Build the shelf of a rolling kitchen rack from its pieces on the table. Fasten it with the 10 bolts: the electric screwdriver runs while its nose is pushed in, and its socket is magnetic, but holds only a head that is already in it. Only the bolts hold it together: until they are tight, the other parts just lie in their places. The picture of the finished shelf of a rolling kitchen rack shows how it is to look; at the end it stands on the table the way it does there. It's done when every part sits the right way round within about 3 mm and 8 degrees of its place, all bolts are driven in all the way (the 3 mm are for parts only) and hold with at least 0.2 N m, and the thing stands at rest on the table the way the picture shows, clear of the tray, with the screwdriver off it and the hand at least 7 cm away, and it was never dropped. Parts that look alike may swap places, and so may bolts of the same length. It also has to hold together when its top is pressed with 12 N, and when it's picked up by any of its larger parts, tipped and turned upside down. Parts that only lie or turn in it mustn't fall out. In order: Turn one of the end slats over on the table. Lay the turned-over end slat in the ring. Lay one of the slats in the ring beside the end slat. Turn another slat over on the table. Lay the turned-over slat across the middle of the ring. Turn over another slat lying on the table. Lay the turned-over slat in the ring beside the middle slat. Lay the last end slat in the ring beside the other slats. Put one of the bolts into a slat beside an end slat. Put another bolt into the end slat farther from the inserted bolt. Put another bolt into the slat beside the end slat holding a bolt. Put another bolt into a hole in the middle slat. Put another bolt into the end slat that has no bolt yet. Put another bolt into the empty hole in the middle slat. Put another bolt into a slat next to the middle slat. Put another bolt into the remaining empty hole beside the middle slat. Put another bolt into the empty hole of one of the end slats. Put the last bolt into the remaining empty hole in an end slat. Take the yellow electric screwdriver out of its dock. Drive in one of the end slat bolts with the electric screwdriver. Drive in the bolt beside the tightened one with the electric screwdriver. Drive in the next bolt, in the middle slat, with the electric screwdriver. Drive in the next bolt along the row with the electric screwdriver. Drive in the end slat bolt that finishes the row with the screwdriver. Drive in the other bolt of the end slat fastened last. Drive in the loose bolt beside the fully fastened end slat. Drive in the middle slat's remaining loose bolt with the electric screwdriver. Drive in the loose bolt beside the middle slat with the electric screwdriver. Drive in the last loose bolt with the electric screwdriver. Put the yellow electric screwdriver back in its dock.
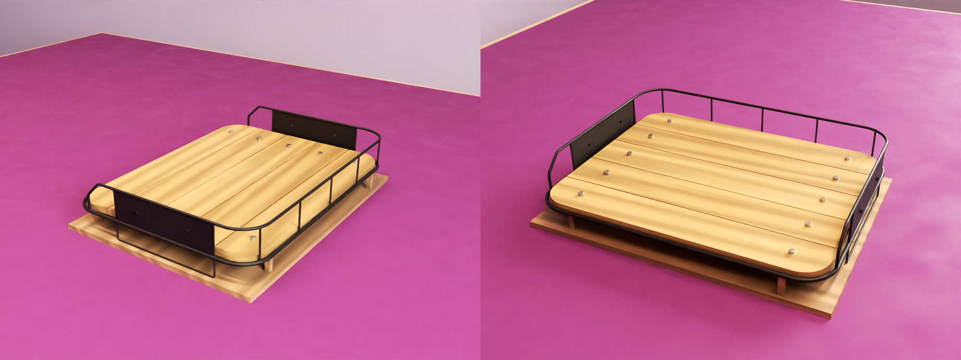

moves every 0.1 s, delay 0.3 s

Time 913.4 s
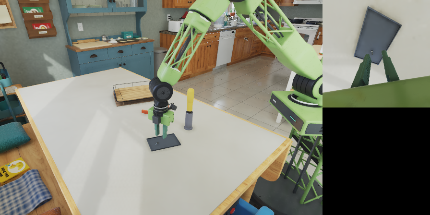C527 R500637444501600499581499442030e563478460

R498514501500505500500
R499511500
R500507500
hold
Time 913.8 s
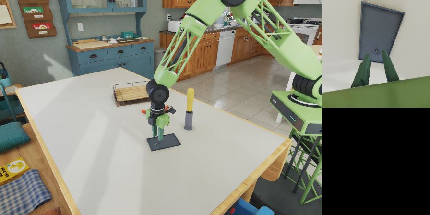C527 R496641445500600499568499427030e560482461

R500501500
R500500500
hold
hold
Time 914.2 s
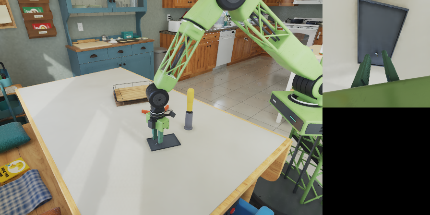C527 R496644445500600499567500426030e558484460

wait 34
R500501500500500500481
R499504499
R499506499500499500500
R499508499501498500500
R499507500
